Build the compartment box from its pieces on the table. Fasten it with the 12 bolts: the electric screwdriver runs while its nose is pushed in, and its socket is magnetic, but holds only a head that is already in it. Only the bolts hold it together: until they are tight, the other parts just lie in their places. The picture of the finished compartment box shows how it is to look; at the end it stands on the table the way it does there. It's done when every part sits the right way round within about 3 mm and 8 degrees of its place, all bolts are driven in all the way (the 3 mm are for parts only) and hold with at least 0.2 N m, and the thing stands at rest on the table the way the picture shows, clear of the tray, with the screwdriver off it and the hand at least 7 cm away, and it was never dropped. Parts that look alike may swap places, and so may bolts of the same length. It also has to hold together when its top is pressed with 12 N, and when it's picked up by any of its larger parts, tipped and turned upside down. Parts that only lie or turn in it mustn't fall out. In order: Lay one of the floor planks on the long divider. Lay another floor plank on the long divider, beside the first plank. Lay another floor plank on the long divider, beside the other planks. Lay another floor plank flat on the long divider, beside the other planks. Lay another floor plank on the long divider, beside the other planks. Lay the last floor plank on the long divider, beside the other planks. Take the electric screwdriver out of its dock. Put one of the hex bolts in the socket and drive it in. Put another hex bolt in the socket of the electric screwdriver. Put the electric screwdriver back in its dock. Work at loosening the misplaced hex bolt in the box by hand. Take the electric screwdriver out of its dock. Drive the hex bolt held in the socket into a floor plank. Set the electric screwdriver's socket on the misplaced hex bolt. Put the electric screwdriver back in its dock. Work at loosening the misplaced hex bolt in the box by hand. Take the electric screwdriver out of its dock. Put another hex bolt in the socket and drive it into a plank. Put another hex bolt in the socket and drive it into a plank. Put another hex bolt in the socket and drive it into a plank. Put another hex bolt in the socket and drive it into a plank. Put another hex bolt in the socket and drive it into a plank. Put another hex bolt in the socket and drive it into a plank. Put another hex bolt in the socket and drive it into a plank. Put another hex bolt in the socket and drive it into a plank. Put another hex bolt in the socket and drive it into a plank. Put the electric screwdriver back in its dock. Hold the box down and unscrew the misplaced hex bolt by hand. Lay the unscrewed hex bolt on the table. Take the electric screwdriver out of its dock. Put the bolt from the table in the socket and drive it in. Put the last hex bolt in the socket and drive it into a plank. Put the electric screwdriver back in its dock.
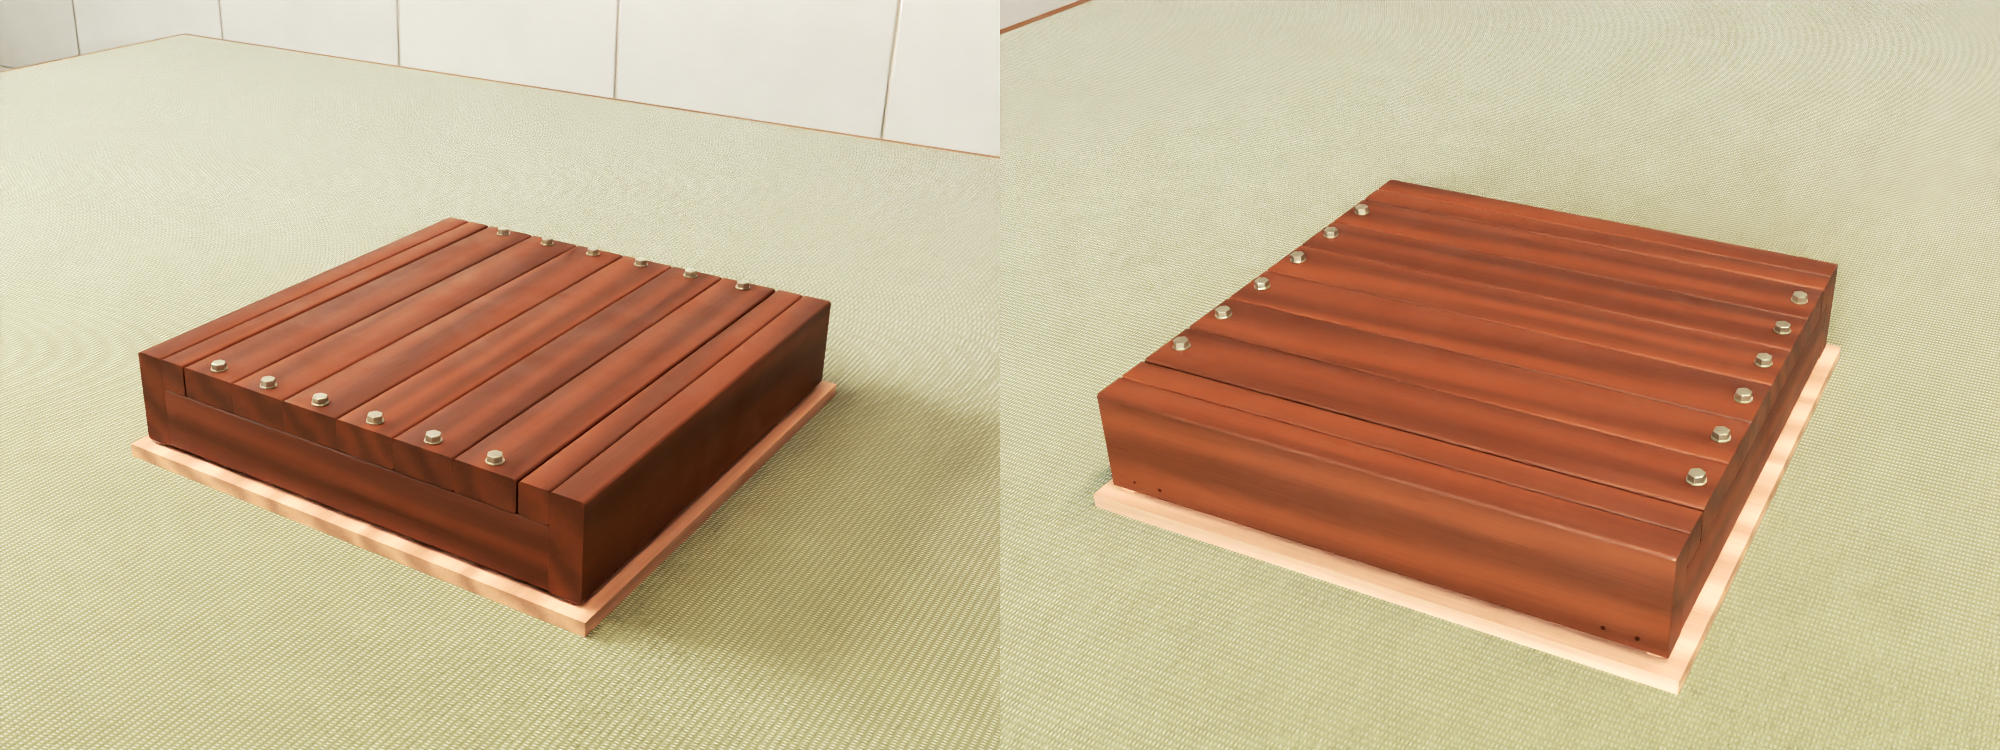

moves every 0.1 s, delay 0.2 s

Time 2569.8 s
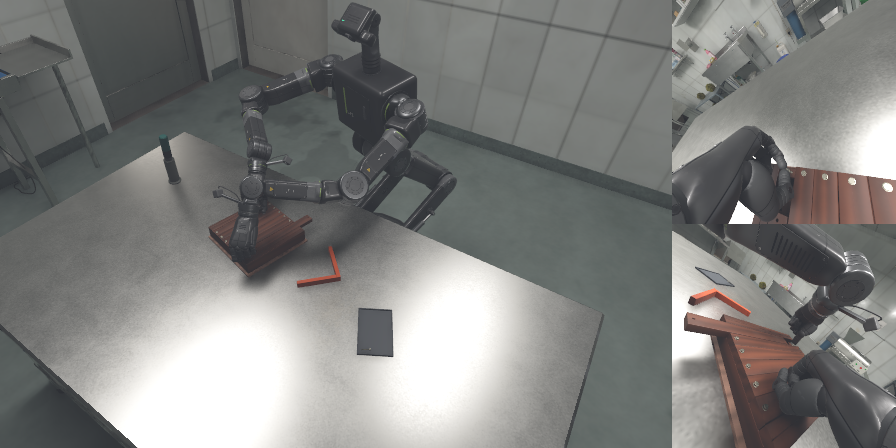C544 R433759532500593464495464407000t534568598i521543563m505540564r490538559l478537555e418716648 L429757479500600500523500597000t517462607i519447608m507455563r490457556l478459551e510722521

hold
L499500500
Lt503484489
hold
hold
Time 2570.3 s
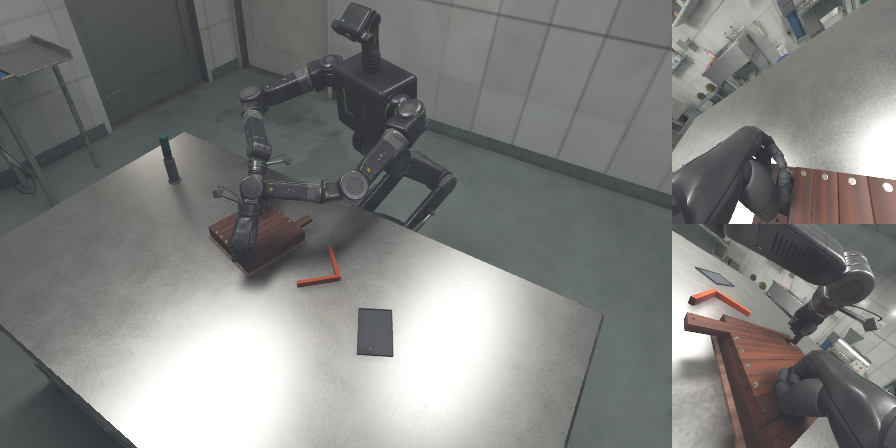C544 R433759532500593464495464407000t534568598i521543563m505540564r490538559l478537555e418716648 L429757479500600500523500597000t517462607i519447608m507455563r490457556l478459551e510722521

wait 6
L499500500500500500500
L499500500500497500500
L499500500500493500500
L499500500500491500500
L500500500500491500500
L500500500500494500500
